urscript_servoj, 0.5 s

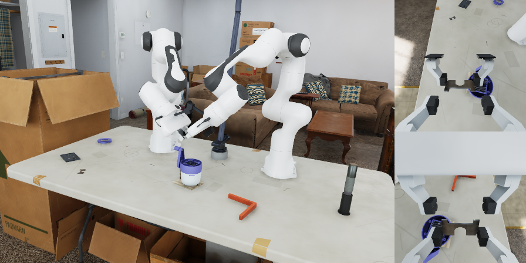R joints -10 3 45 134 73 37 -113, 486 10 265, 0 74 -67, 100 0 0, 49. L joints 19 -5 8 138 67 44 -112, 485 51 286, 0 -72 -69, -100 0 1, 62. Camera 1617 576 662, -87 -39 -28, -42 91 4
servoj([-0.1715, 0.0467, 0.7886, 2.3335, 1.2715, 0.6536, -1.9792]) # right
rq_move(98) # right
servoj([0.3399, -0.0920, 0.1454, 2.4163, 1.1739, 0.7767, -1.9503]) # left
rq_move(56) # left

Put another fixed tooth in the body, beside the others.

servoj([-0.1717, 0.0467, 0.7884, 2.3334, 1.2720, 0.6545, -1.9798]) # right
rq_move(127) # right
servoj([0.3527, -0.0582, 0.1576, 2.3989, 1.2006, 0.7534, -1.9644]) # left
rq_move(133) # left
